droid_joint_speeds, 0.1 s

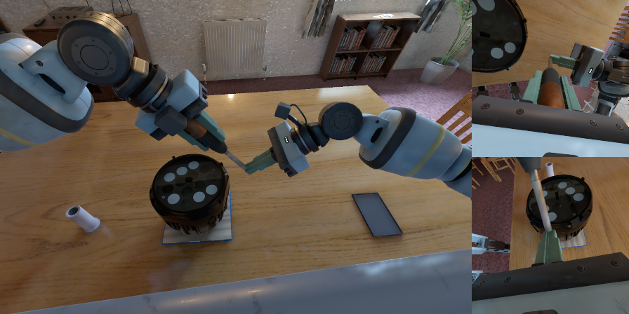R joints 78 50 -65 114 105 -54 -40, 430 -79 257, 0 80 -60, 100 1 0, 0. L joints 98 30 -64 110 95 -78 79, 430 4 360, 1 -57 -82, 0 -82 57, 30. Torso joints 472. Base. Camera 146 -10 629, 65 -8 -75, -12 -99 0

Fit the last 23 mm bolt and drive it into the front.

[-0.05, 0.04, 0.01, -0.02, 0.03, 0.00, -0.08, 1.00, 0.00, 0.00, 0.00, 0.00, 0.00, 0.00, 0.00, 0.99, 0.000, 0.000, 0.000, 0.00]
